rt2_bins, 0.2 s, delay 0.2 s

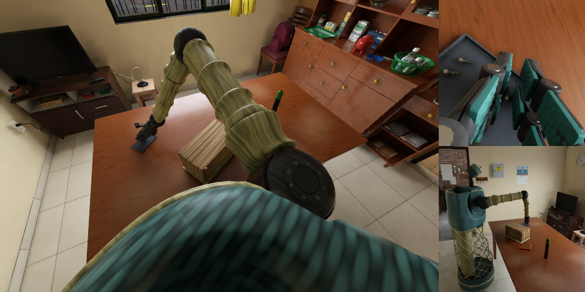R 909 -205 33, 54 46 -71, 65 -76 0, 13. Base. Head -50 54. Camera 97 -56 816, 38 -45 -81, -76 -65 0

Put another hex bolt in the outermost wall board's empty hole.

0 128 128 128 129 128 128 241 128 128 128 128 128
